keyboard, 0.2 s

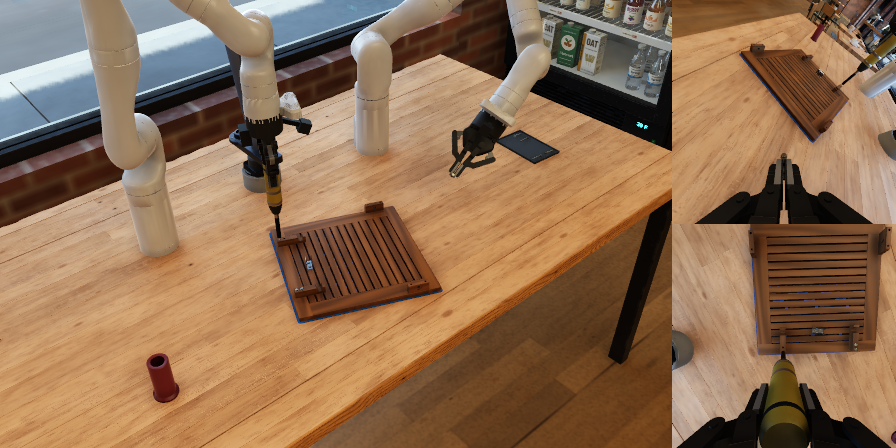R -170 800 1236, 2 100 -1, 23 -2 -97, 33. L 258 908 1398, -61 65 -45, -79 -44 43, 2. Camera 1770, -2 61 80, 100 4 0

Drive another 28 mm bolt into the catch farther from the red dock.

R> x10 L> a14 f1 s12 k6 e4 l1 x2
